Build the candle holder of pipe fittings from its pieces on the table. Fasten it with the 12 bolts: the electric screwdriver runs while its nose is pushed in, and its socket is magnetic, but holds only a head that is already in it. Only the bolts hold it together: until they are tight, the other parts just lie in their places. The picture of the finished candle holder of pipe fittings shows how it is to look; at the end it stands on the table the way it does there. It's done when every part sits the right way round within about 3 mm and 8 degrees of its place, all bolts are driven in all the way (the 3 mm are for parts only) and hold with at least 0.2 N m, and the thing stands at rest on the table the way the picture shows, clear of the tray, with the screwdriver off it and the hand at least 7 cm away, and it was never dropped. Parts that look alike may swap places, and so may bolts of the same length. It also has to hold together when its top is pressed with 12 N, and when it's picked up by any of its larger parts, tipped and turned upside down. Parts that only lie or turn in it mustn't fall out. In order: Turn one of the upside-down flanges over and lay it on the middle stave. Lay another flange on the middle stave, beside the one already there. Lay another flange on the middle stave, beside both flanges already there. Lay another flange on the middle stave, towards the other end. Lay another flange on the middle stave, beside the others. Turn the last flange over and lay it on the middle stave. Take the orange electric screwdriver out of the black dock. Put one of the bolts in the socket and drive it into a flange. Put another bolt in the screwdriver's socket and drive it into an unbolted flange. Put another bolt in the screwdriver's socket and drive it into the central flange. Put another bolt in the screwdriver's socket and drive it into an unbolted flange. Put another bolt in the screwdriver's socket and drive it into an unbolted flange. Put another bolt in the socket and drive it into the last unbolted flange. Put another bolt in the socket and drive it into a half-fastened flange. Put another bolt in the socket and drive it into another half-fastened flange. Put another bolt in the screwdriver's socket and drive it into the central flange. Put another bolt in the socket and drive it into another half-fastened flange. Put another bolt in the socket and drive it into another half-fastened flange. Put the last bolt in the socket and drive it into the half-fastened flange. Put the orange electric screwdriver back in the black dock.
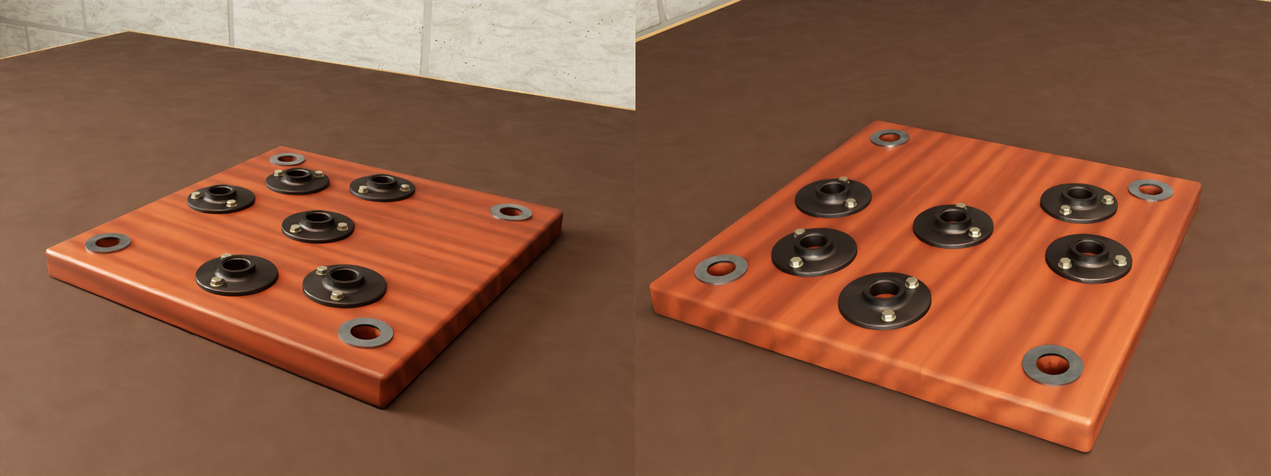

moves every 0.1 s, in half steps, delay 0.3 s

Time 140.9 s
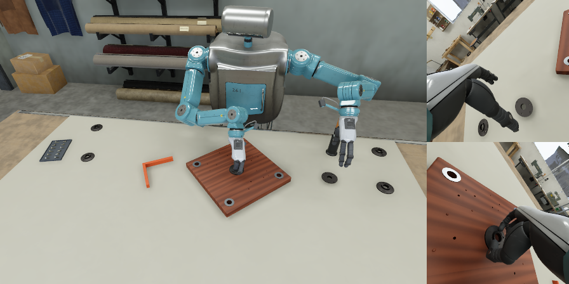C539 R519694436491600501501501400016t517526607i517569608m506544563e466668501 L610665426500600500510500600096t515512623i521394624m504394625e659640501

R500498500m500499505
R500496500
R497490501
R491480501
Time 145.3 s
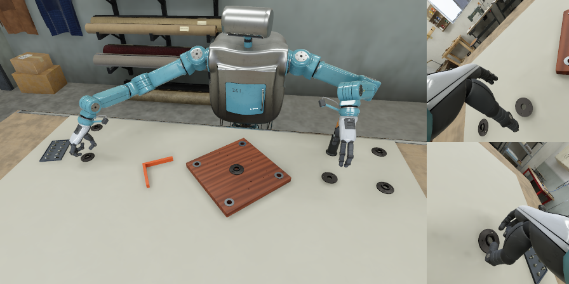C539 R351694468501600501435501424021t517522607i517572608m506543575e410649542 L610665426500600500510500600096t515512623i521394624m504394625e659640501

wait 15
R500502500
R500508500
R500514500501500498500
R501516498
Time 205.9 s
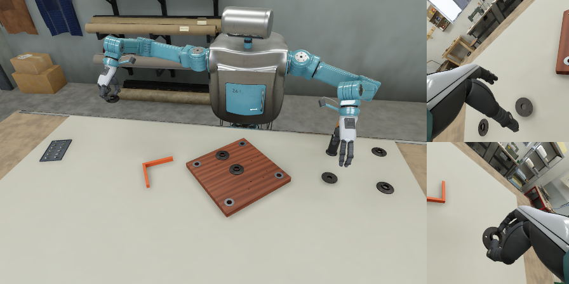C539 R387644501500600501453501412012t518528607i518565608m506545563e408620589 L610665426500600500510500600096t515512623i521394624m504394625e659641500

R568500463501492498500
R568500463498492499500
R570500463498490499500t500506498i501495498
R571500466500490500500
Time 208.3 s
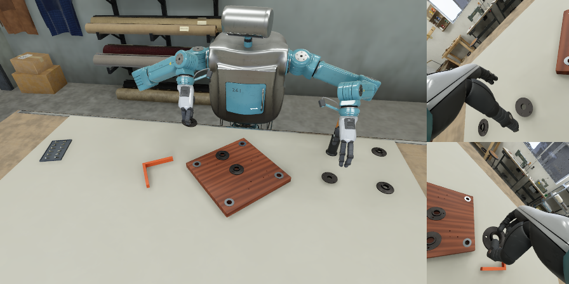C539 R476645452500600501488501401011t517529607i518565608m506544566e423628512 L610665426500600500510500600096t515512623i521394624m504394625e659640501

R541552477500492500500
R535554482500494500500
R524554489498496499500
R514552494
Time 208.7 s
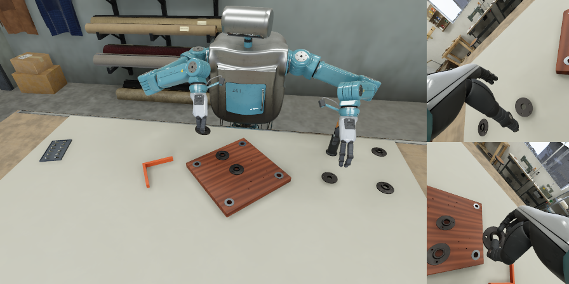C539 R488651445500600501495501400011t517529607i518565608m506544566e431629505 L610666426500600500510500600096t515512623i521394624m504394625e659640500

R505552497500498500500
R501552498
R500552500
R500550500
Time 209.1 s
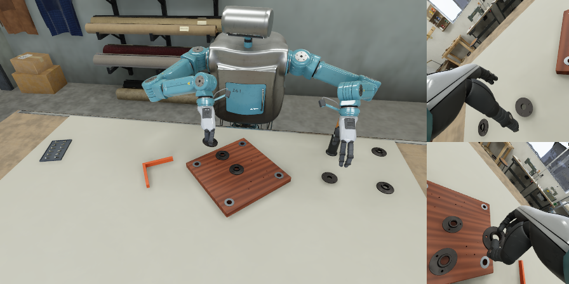C539 R493663442500600501498501400011t517529607i518565608m506544566e434636503 L610665426500600500510500600096t515512623i521394624m504394625e659640501

R500550500
R500550500
R502550501
R501548498
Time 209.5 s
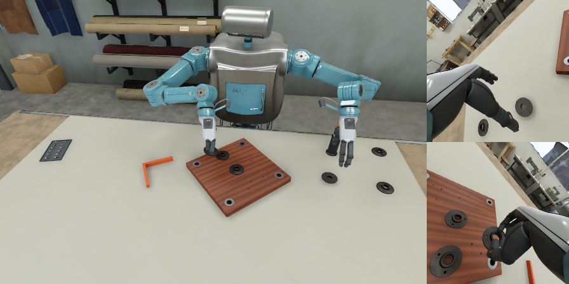C539 R494674442500600501499501400011t517529607i518565608m506544566e433642505 L610665426500600500510500600096t515512623i521394624m504394625e659640501

R501544498
R500538500
R500528500t501504498
R500516500i500497499
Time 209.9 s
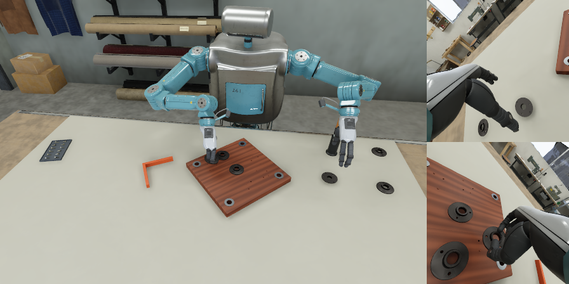C539 R494685442500600501499501400011t517529607i518565608m506544566e433647506 L610665426500600500510500600096t515512623i521394624m504394625e659640501

R500506500
hold
hold
R500500500
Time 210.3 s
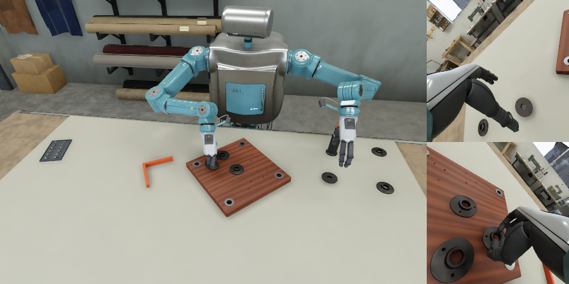C539 R494691442500600501499501400011t518529607i518565608m506544566e434651507 L610665426500600500510500600096t515512623i521394624m504394625e659640501

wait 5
Ri501496498
hold
hold
hold
hold
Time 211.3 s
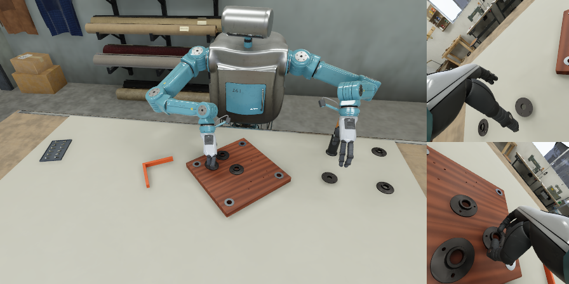C539 R494691442500600501499501400011t518529607i517565608m506544566e434651508 L610665426500600500510500600096t515512623i521394624m504394625e659640501

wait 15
Rt500504499
hold
hold
hold
Rt500504498
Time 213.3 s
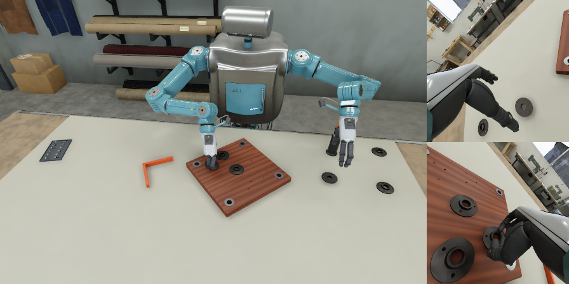C539 R494691442500600501499501400011t518529607i518565608m506544566e434651508 L610665426500600500510500600096t515512623i521394624m504394625e659640501

hold
hold
hold
hold
hold
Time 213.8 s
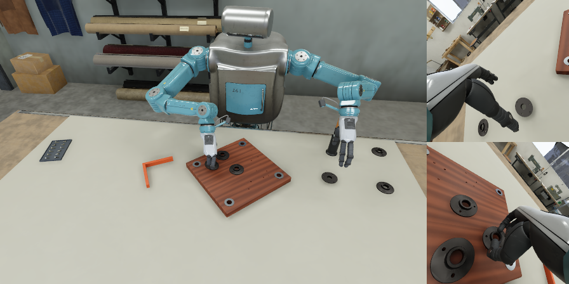C539 R494691442500600501499501400011t517529607i518565608m506544566e434651508 L610665426500600500510500600096t515512623i521394624m504394625e659640501

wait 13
R500500500501500498500
R499500502500500494500
R497500501500500492500
R498500499499500489500
R496502499499500489500
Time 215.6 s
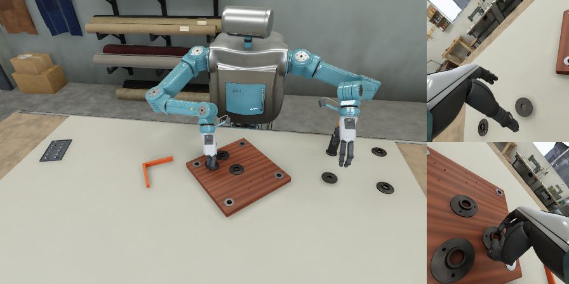C539 R494691442501600501499501400011t517529607i518565608m506544566e434651508 L610665426500600500510500600096t515512623i521394624m504394625e659640501

R496502501500500487500
R497502501500500487500
R497502501500500487500
R497502501500500487500
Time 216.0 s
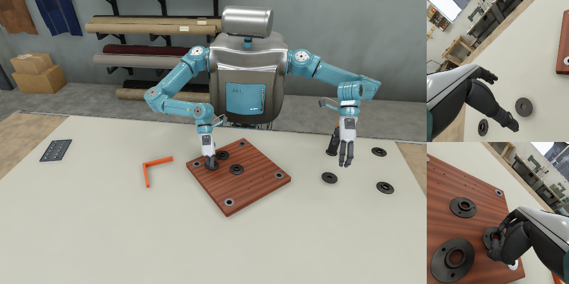C539 R494692442509600501499501400011t517529607i518565608m506544566e431652510 L610665426500600500510500600096t515512623i521394624m504394625e659640501

R497502501500500487500
R498502499499500491500
R498502499500500494500
R500504500
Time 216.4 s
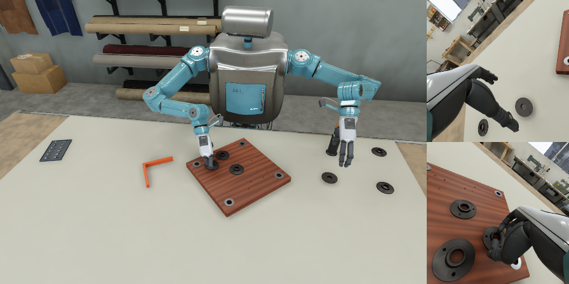C539 R493692442518598501499501400011t517529607i518565608m506544566e429654513 L610665426500600500510500600096t515512623i521394624m504394625e659640501

R500506500
R500506500
R500504500
hold
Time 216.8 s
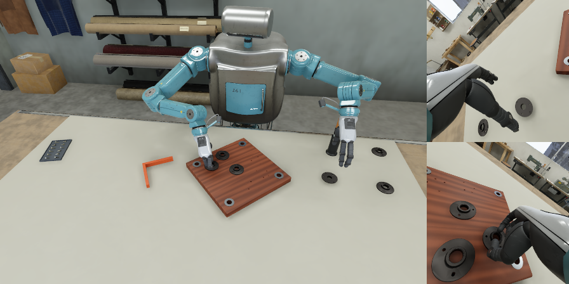C539 R493693442522598501499501400011t517529607i518565608m506544566e428654515 L610665426500600500510500600096t515512623i521394624m504394625e659640501

R500502500
hold
hold
hold
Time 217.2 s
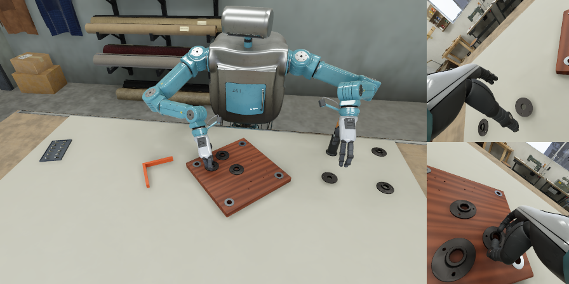C539 R493693442522598501499501400011t518529606i518565608m506544566e428655515 L610665426500600500510500600096t515512623i521394624m504394625e659640501

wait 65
Rt500503499
hold
hold
hold
hold
hold
hold
hold
hold
hold
hold
hold
hold
hold
hold
hold
hold
hold
hold
hold
hold
hold
hold
hold
hold
hold
hold
hold
hold
Lm500501500
Li498500500m500515500
Li496500500m500547485
Li495500500m501556465
Li496500500m502544453
Lm502520463
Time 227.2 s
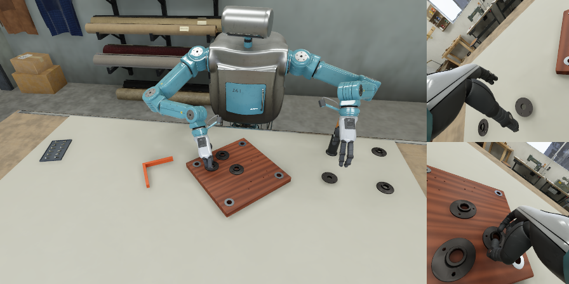C539 R493693442522598501499501400011t518529606i518565608m506544566e428655515 L610665426500600500510500600096t515512623i521394624m504397625e659640501

hold
Lm501502493
Lm500500498
hold
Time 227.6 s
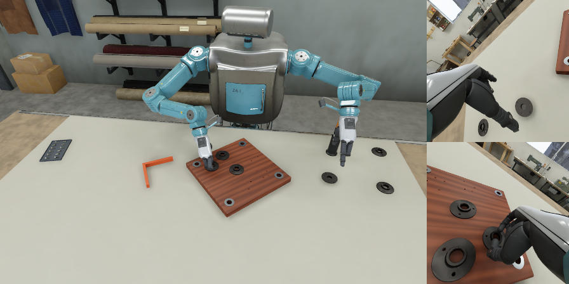C539 R493693442522598501499501400011t518529606i518565608m506544566e428655515 L610665426500600500510500600072t515512623i516395624m506455581e659640501

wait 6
R500502500i500497498
Rt500501500i500499500 L504502499
Rt500499500i500501500 L511506497500502500500
R500500500t500498500 L527514494500508500500
R500496500t500497500i500503500 L545522489500512500500t500497501i500508502
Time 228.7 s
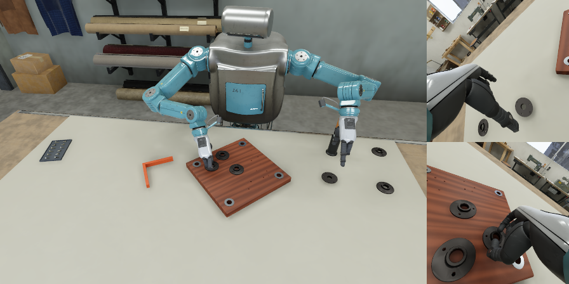C539 R493693442522598501499501400011t517529606i518565608m506544566e428655515 L610665426500600500510500600072t515512623i516395624m506456575e659640501

R497484503t500497500i500504500 L564530484500516500500t500492501i500513501
R489474507t499494500i499507500m500500501 L577536482502520501500t500489501i500516498
R476464516499500504500t499494500i499507500m500499504 L584538480502522501500t500489501i500512494
R464458527500500506500i499504500m500500506 L586540479501522498500t500490498i500511486
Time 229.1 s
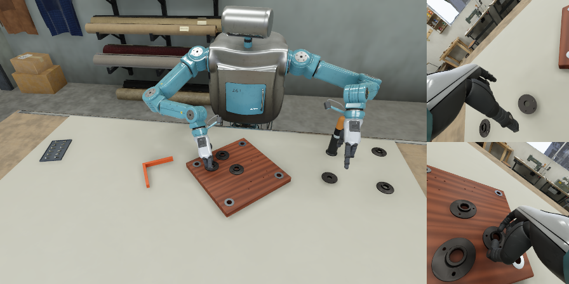C539 R493693442522598501499501400013t517527606i518566608m506544566e428655515 L615668424500600501515499599071t515512623i516396624m506456575e662640504

R451456537500500508500m500500506 L589540477501522498500t500489492i501511485
R438456544499500510500 L589540477501522498500t500488485i501510488
R431458548501500511500m500500502e451460550 L584544478501522498500t500489484
R430458551501500511500 L580546479501520498500t501490489i500503499
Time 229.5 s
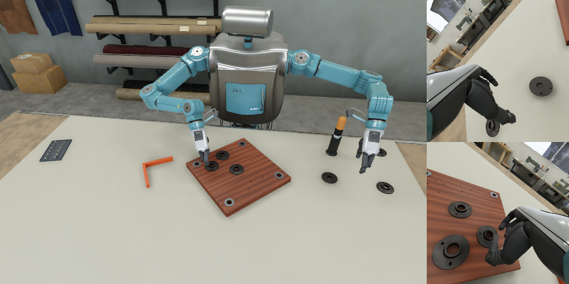C539 R489686446520598500499500400023t517521606i517573608m506543570e424651517 L633676420500600502530498595048t515499624i516416619m506456575e664638508

R429458553501500511500 L565548485501518498500t500495495i500503500
R426458555501500511500 L547546490499514497500t500497498
R429460553501500511500 L529536494499508497500t500496499
R435464549501500511500 L516528497t500495499i500504499m500500499
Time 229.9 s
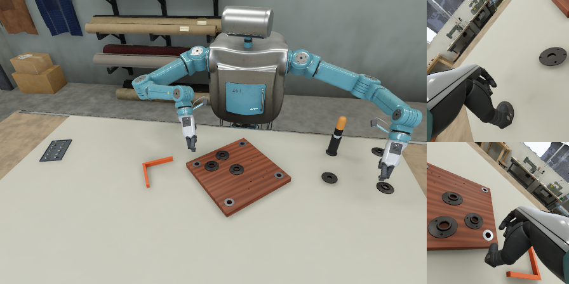C539 R474677456512599499499499400023t516520606i517573608m506544574e414644528 L651686415500600503545497589029t516484608i517425607m506456575e661642504

R446470540501500509500 L505518497t501490498i502509497m500500497
R459476531500500506500 L501510498t501486496i502514494
R475486519 L500504500t501489497i501510496m500500497
R487494508501500503500 Lt500506502i499493503m500500502
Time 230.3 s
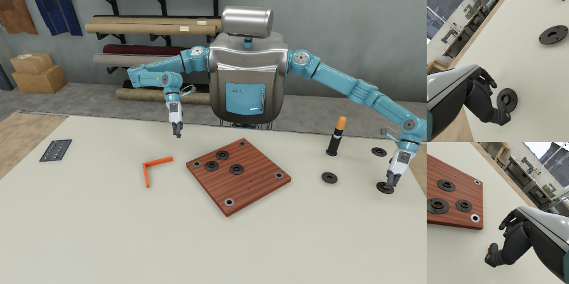C539 R459668467504600499499499400023t516520606i517573608m506544574e406636543 L658694413501600502551498586022t516479606i517428607m506456575e658646500

Lt500510503
Lm500500502
Li499496501m500500501
hold
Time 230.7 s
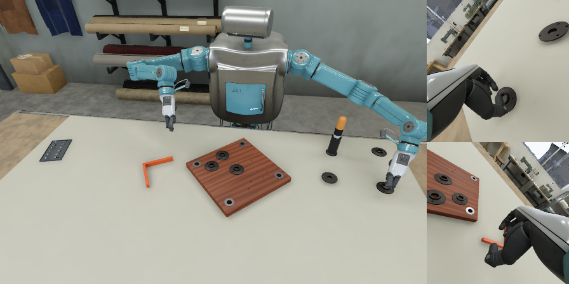C539 R453665472501600499499499400023t516520606i517573608m506544574e405633550 L658695413502600502551497586006t517468604i518439604m506457571e658646500

hold
hold
hold
hold
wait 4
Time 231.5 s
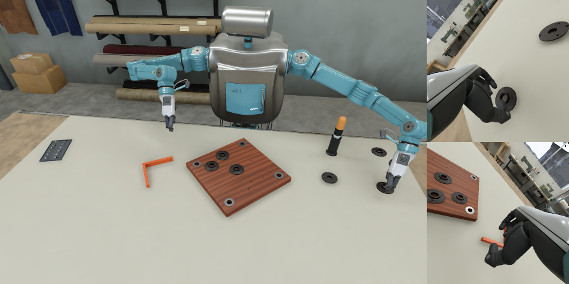C539 R453665472500600499499499400023t516520606i517573608m506544574e405633550 L658695413502600502551497586020t517478606i517428608m506457574e658646500

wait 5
L500502500
L500506500
L500512500
L500516500
L500518500
L500518500
L498516499
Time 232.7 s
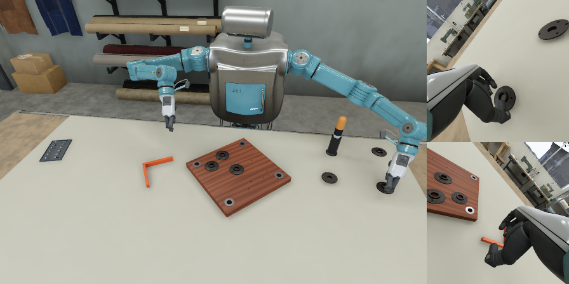C539 R453665472500600499499499400023t516520606i517573608m506544574e405633550 L659697413502600502551497586021t517478606i517428608m506457574e657647500

L498514499
L500508500
hold
Lt500499500i500501500
